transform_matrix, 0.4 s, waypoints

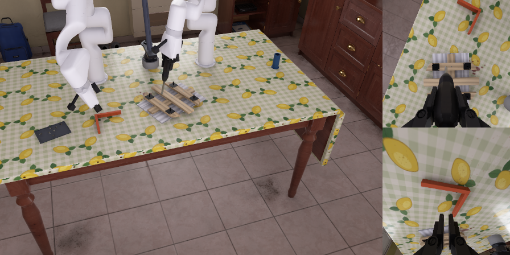R 482 -370 878, -15 32 -94, -97 -24 7, 8. L 451 -15 1033, 7 -22 -97, -91 -41 3, 31. Camera 1942 -414 1961, -72 25 -65, 31 95 3
right matrix: 0.205 -0.968 -0.146 0.482 -0.917 -0.242 0.318 -0.370 -0.343 0.068 -0.937 0.878; gripper: 0.008
left matrix: 0.402 -0.913 0.067 0.451 -0.886 -0.407 -0.221 -0.015 0.229 0.029 -0.973 1.033; gripper: 0.031

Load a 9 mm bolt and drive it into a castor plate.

right matrix: 0.165 -0.984 -0.060 0.474 -0.986 -0.163 -0.030 -0.513 0.020 0.065 -0.998 0.855; gripper: 0.009
left matrix: 0.407 -0.913 0.016 0.440 -0.912 -0.407 -0.054 0.122 0.056 0.007 -0.998 1.011; gripper: 0.000
